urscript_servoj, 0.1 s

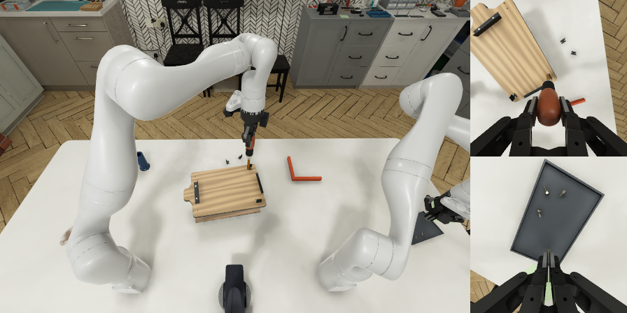R joints -27 60 68 103 -62 64 -110, 251 -757 805, 0 0 -100, 74 67 0, 2. L joints 49 35 8 65 -5 80 -111, 453 -60 1028, 0 -1 -100, 94 -35 0, 34. Camera -84 -1 1581, 63 -1 -77, -1 -100 0
servoj([-0.4784, 1.0397, 1.1847, 1.7955, -1.0848, 1.1242, -1.9241]) # right
rq_move(250) # right
servoj([0.8479, 0.6109, 0.1388, 1.1321, -0.0861, 1.3980, -1.9291]) # left
rq_move(153) # left

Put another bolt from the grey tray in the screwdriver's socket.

rq_move(255) # right
servoj([0.8551, 0.6109, 0.1405, 1.1553, -0.0806, 1.3681, -1.9316]) # left
rq_move(254) # left
